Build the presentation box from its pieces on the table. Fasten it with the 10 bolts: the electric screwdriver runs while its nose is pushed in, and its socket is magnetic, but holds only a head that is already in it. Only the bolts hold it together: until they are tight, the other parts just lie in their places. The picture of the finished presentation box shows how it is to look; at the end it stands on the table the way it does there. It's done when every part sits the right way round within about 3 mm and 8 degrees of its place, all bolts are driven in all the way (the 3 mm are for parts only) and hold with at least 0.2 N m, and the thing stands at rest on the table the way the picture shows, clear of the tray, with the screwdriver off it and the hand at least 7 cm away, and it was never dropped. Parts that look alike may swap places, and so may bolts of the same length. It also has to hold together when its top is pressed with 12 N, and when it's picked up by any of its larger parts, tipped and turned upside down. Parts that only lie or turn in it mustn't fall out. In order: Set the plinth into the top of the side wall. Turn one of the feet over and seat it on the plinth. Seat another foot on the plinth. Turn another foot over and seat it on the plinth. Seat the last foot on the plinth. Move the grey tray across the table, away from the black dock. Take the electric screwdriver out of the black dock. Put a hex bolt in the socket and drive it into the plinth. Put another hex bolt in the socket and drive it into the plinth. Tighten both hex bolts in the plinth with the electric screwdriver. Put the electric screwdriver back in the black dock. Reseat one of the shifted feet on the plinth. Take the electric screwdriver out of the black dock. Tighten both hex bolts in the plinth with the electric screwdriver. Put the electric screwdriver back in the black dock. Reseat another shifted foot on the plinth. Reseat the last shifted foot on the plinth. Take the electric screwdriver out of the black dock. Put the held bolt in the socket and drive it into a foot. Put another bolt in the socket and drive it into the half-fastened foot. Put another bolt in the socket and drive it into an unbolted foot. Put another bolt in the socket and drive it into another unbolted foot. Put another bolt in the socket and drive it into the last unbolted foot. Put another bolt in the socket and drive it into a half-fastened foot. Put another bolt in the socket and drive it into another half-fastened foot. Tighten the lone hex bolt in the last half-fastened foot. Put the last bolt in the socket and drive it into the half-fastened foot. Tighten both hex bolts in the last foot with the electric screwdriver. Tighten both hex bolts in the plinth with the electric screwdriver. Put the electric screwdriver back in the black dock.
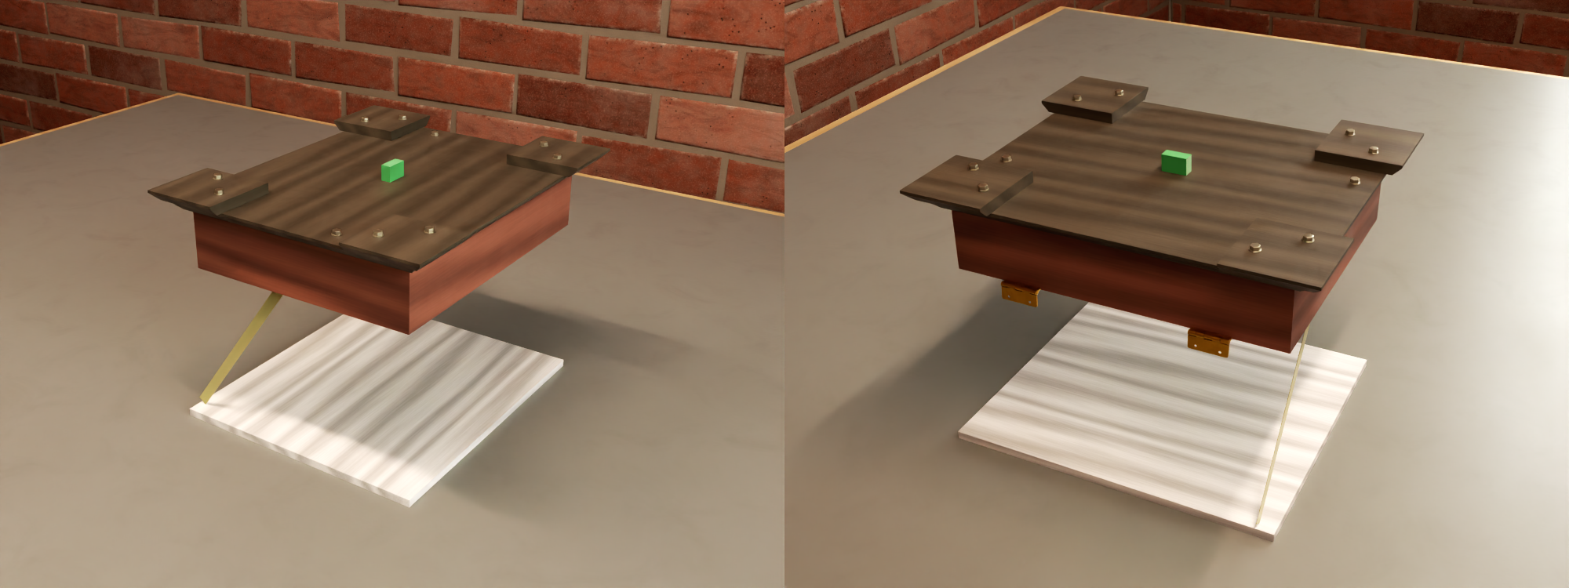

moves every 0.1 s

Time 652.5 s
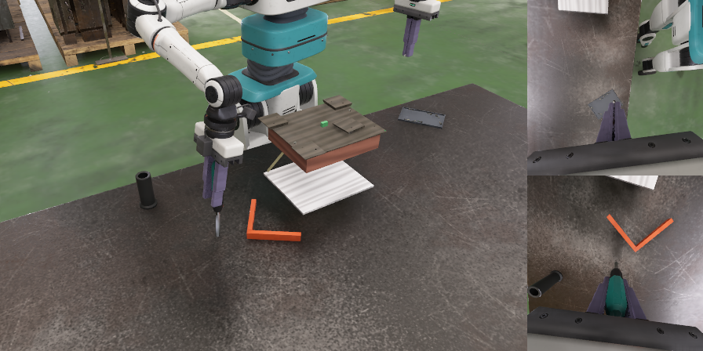C537 R470674456486598490559500420027e432587517 L615645604500600500433500574002e640584674

hold
hold
hold
hold
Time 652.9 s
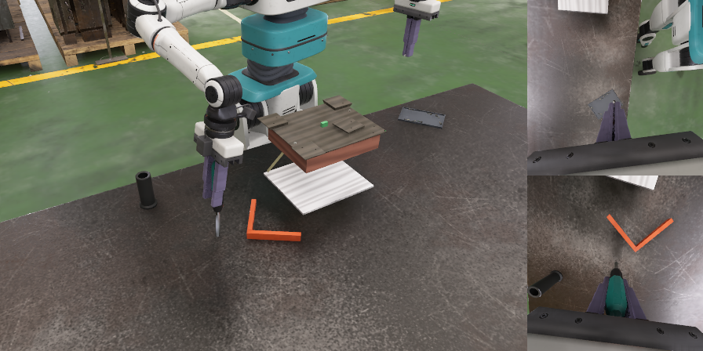C537 R470674456486598490559500420027e432587517 L615645604500600500433500574002e640584674

hold
hold
hold
hold
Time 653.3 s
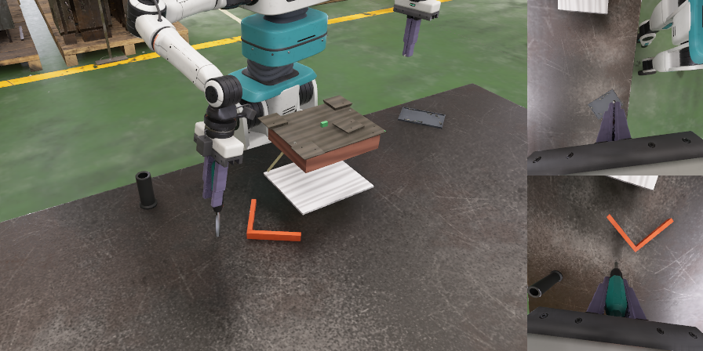C537 R470674456486598490559500420027e432587517 L615645604500600500433500574002e640584674

hold
R500501501
R501501501501500499500
R501501501502500497500
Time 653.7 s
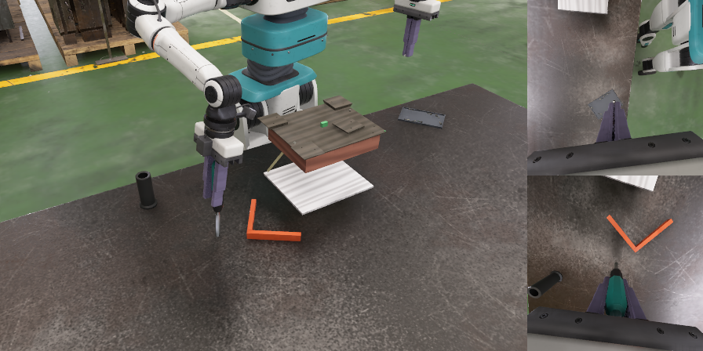C537 R470674456486599490559500420027e432587517 L615645604500600500433500574002e640584674

R501501501502500497500
R501500501502500497500
R502500501503500497500
R502500501503500497500
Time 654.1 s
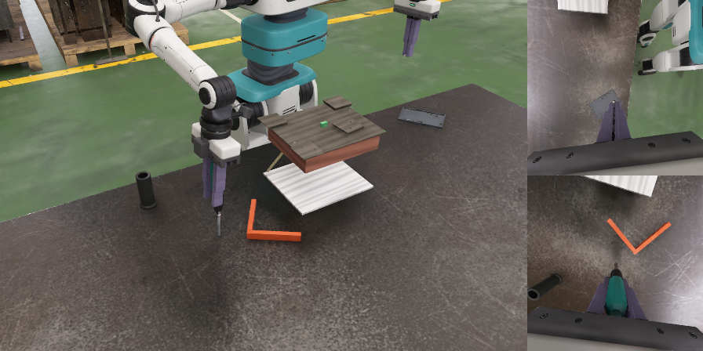C537 R471674456491599494559501419027e432587518 L615645604500600500433500574002e640584674

R502500501502500497500
R502500501502500497500
R501500501502500497500
R501500500502500497500
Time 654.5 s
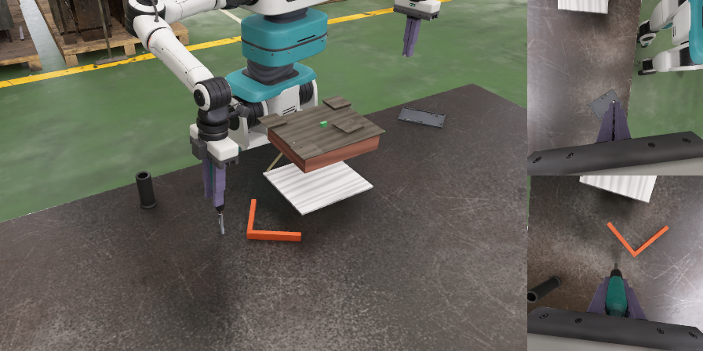C537 R471675457495600497559500420027e432587518 L615645604500600500433500574002e640584674

R501499500502500497500
R501499501502500497500
R501499501502500497500
R501499501
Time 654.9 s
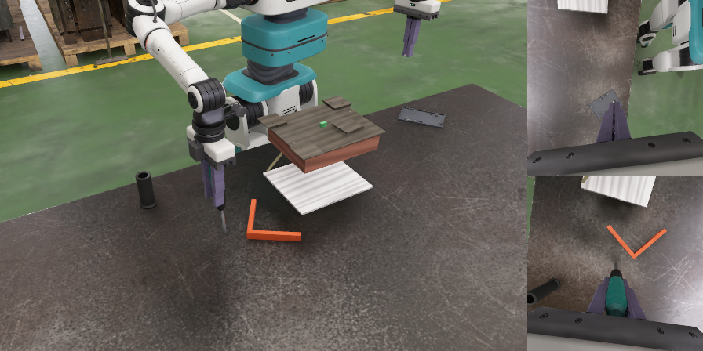C537 R472675457499600500559500420027e432587518 L615645604500600500433500574002e640584674

R501499501
hold
hold
hold
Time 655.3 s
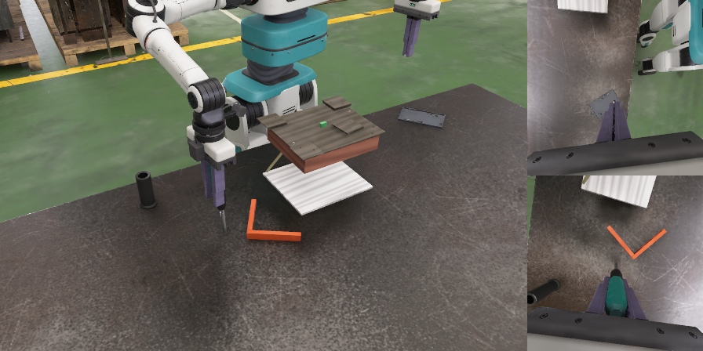C537 R472675457499600500560500420027e432587518 L615645604500600500433500574002e640584674

hold
hold
hold
R500499500500500499490
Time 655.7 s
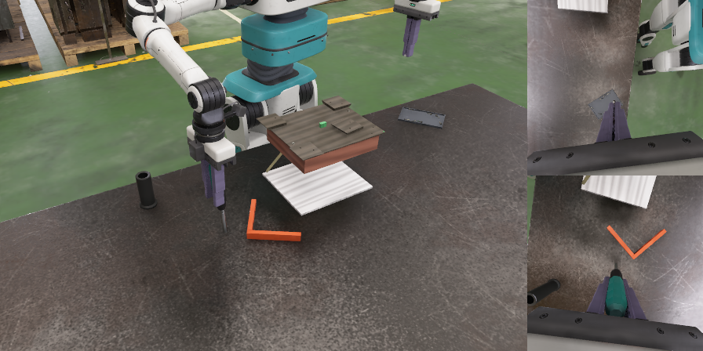C537 R472675457500600500560500420027e432587518 L615645604500600500433500574002e640584674

hold
hold
hold
hold
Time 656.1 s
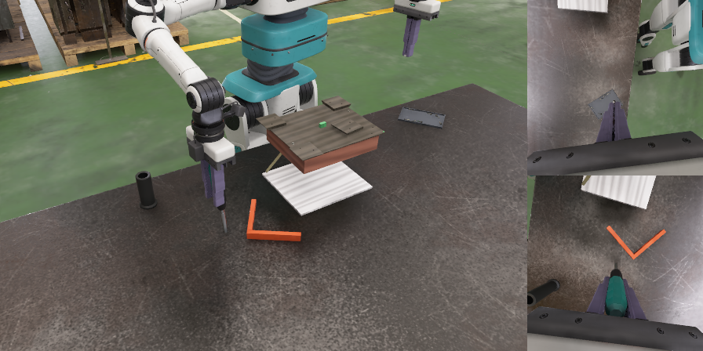C537 R472675457500600500559500420027e431587518 L615645604500600500433500574002e640584674

hold
hold
hold
hold
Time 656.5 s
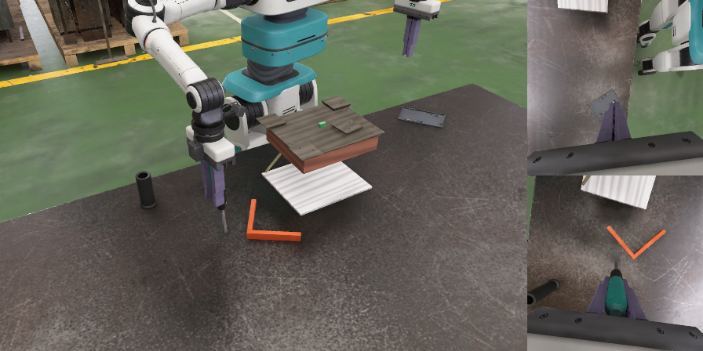C537 R472675457500600500559500420027e431587518 L615645604500600500433500574002e640584674

hold
hold
hold
hold
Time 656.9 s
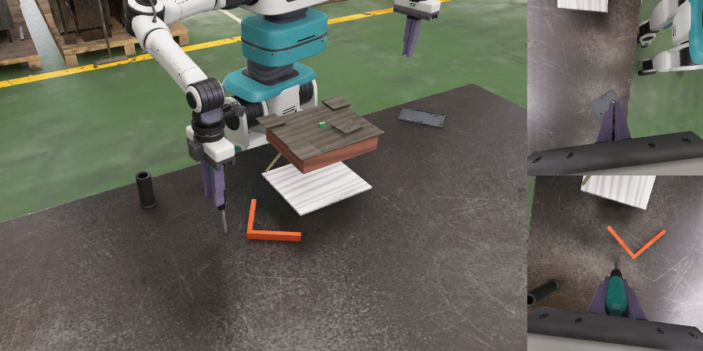C537 R472675457500600500559500420027e431587518 L615645604500600500433500574002e640584674

hold
hold
hold
hold
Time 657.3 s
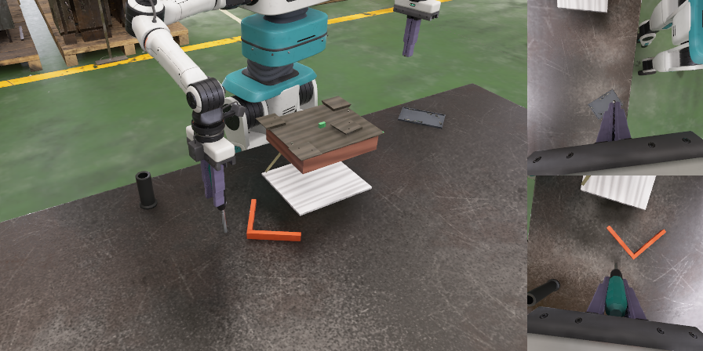C537 R472675457500600500559500420027e431587518 L615645604500600500433500574002e640584674

hold
hold
hold
hold
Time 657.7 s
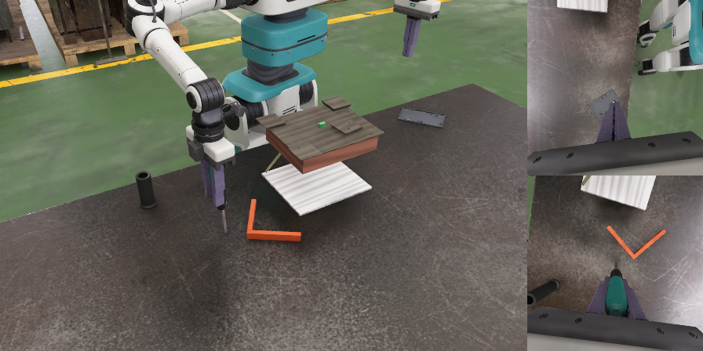C537 R472675457500600500559500420027e431587518 L615645604500600500433500574002e640584674

hold
hold
hold
hold
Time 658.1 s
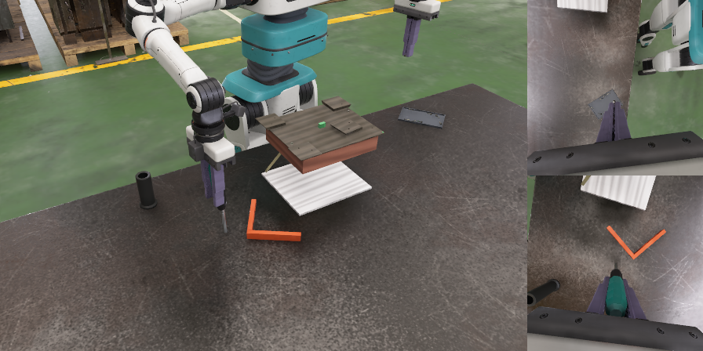C537 R472675457500600500559500420027e431587518 L615645604500600500433500574002e640584674

hold
hold
hold
hold
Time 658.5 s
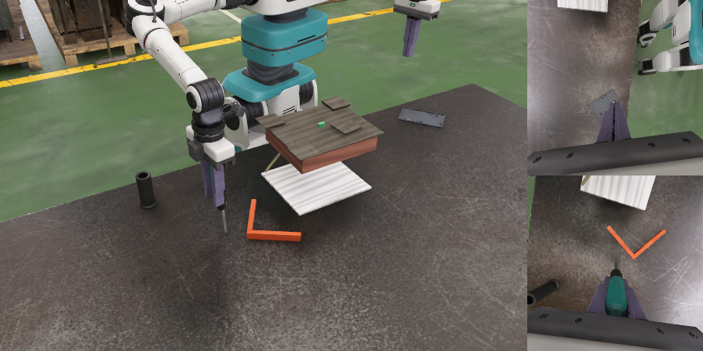C537 R472675457500600500559500420027e431587518 L615645604500600500433500574002e640584674

hold
hold
hold
hold
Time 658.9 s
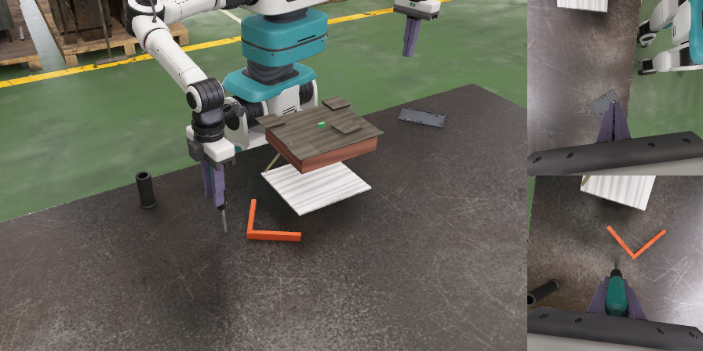C537 R472675457500600500559500420027e431587518 L615645604500600500433500574002e640584674

hold
hold
hold
hold
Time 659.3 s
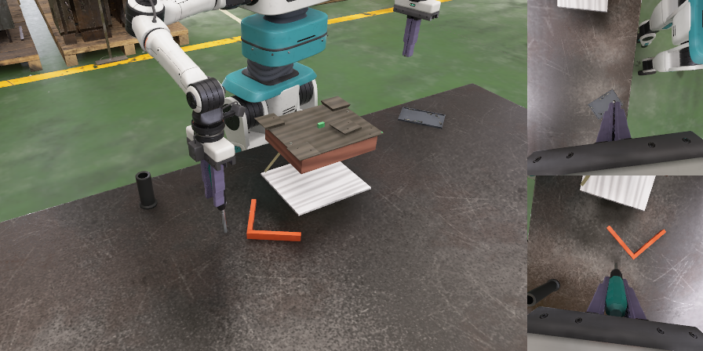C537 R472675457500600500559500420027e431587518 L615645604500600500433500574002e640584674

hold
hold
hold
hold
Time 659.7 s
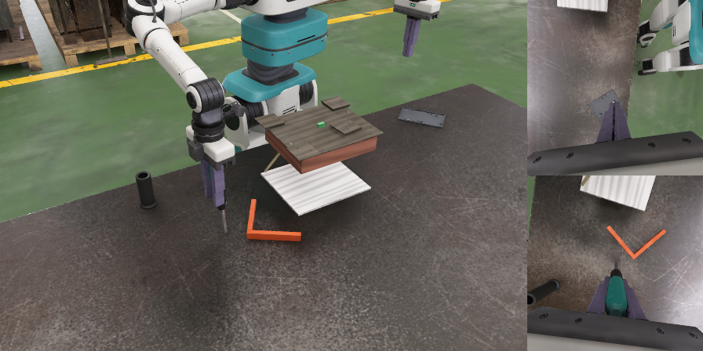C537 R472675457500600500559500420027e431587518 L615645604500600500433500574002e640584674

hold
hold
hold
hold
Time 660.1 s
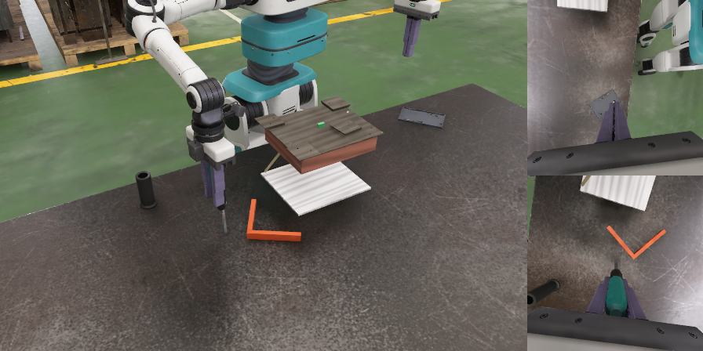C537 R472675457500600500559500420027e431587518 L615645604500600500433500574002e640584674

hold
hold
hold
hold
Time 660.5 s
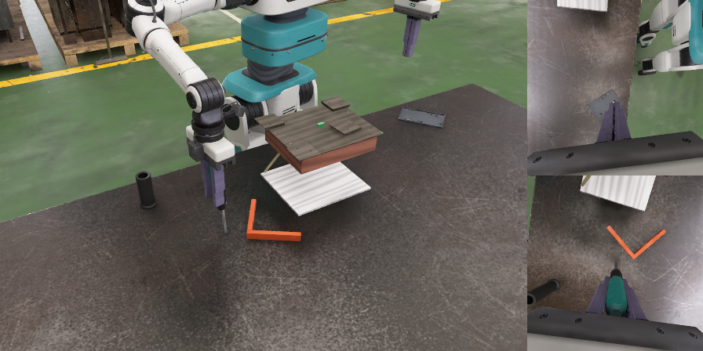C537 R472675457500600500559500420027e431587518 L615645604500600500433500574002e640584674

hold
hold
hold
hold
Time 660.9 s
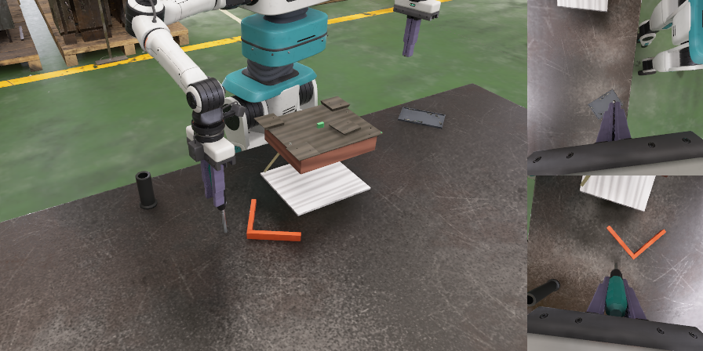C537 R472675457500600500559500420027e431587518 L615645604500600500433500574002e640584674

hold
hold
hold
hold
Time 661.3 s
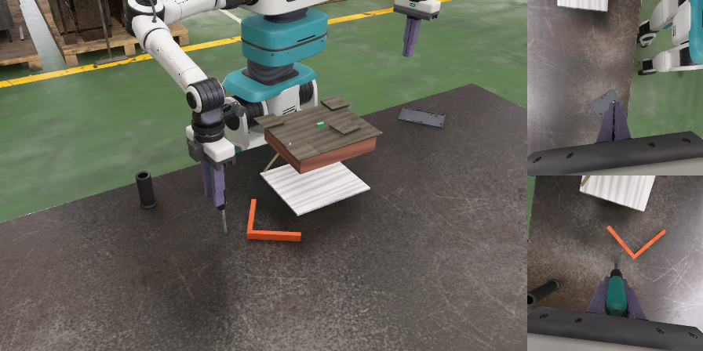C537 R472675457500600500559500420027e431587518 L615645604500600500433500574002e640584674

hold
hold
hold
hold
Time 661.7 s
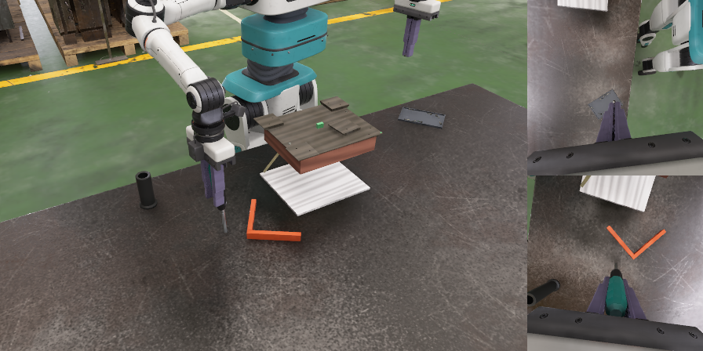C537 R472675457500600500559500420027e431587518 L615645604500600500433500574002e640584674

hold
hold
hold
hold
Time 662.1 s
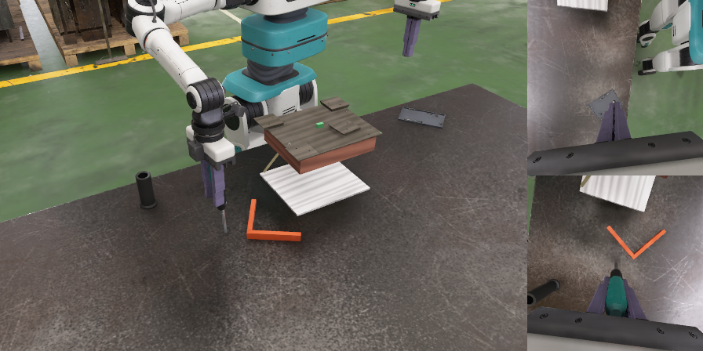C537 R472675457500600500559500420027e431587518 L615645604500600500433500574002e640584674

hold
hold
R501497501500501500500
R501496502500502500500
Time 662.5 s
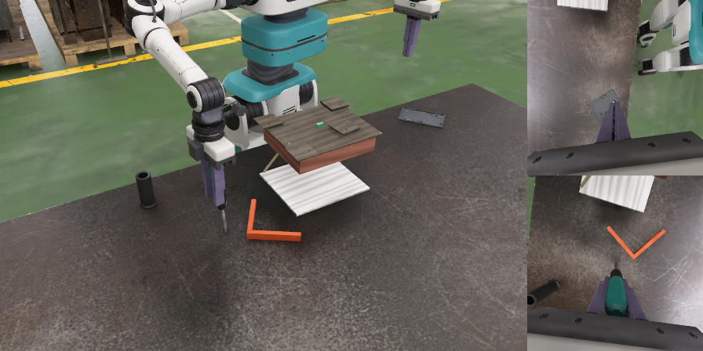C537 R472674457500600500559500419027e431587518 L615645604500600500433500574002e640584674

R503496504500506500500
R506496507501510500500
R508497510501514500500
R510499512500517500500
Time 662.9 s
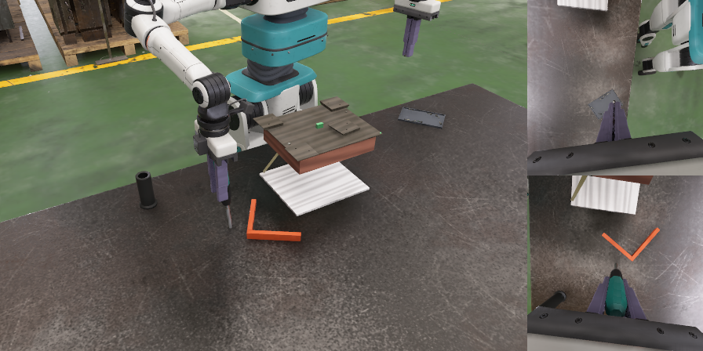C537 R475673461500600500544500410027e431587519 L615645604500600500433500574002e640584674

R510500513500518500500
R511500513500518500500
R511500513500518500500
R511500513501518499500
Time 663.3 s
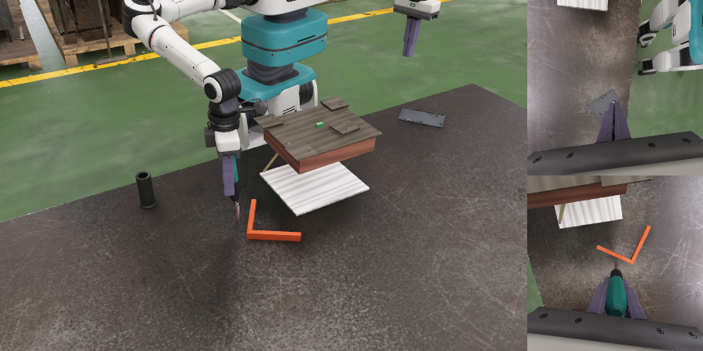C537 R479674466500600500517500401027e429588519 L615645604500600500433500574002e640584674

R511500513501518499500
R509500511500516500500
R507500508500511500500
R505499506500507500500
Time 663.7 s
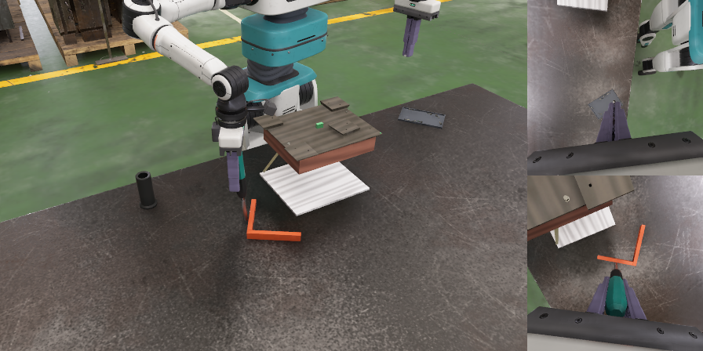C537 R483674471500600500496500400027e429588520 L615645604500600500433500574002e640584674

hold
R501498501500501500500
hold
hold
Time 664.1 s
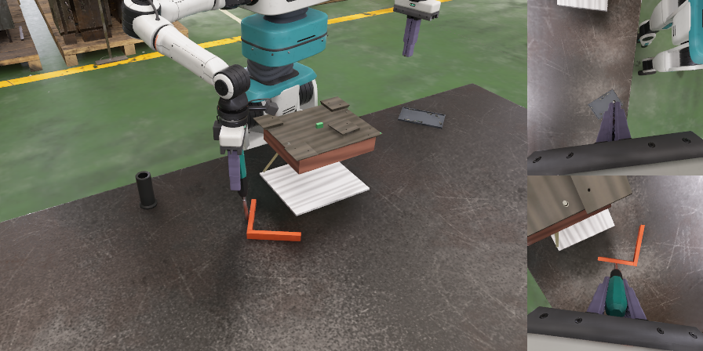C537 R483674471500600500494500400027e429588520 L615645604500600500433500574002e640584674

hold
hold
hold
hold
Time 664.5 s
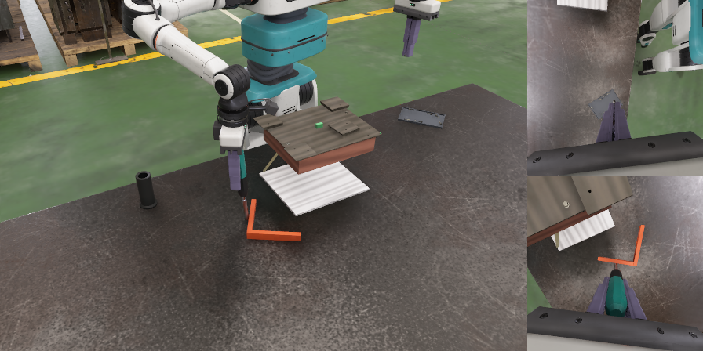C537 R483674471500600500494500400027e429588520 L615645604500600500433500574002e640584674

hold
hold
hold
hold
